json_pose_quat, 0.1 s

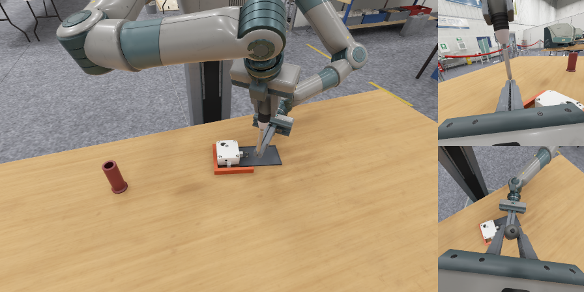R 570 -43 258, -36 35 -86, 70 71 0, 32. L 568 -41 99, 70 -70 -14, -71 -71 0, 2. Base. Camera 994 -313 589, -69 23 -69, 32 95 0
{"right": {"position": [0.570, -0.043, 0.258], "rotation": [0.242, -0.368, -0.892, -0.097], "gripper": 0.032}, "left": {"position": [0.568, -0.041, 0.099], "rotation": [0.251, 0.697, -0.287, 0.607], "gripper": 0.002}, "base": [0.000, 0.000, 0.000]}

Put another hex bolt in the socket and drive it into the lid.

{"right": {"position": [0.570, -0.043, 0.255], "rotation": [0.240, -0.369, -0.893, -0.098], "gripper": 0.023}, "left": {"position": [0.568, -0.041, 0.101], "rotation": [0.252, 0.694, -0.286, 0.610], "gripper": 0.000}}
